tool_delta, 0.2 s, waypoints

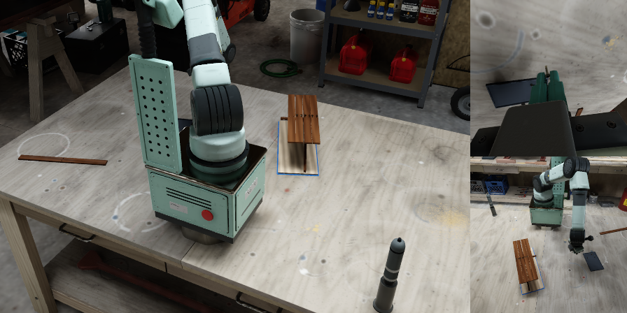R -104 896 1511, -24 94 -24, 8 -23 -97, 6. Camera 1003, -1 58 81, 100 1 0

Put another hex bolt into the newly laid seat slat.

R524532482484497474494
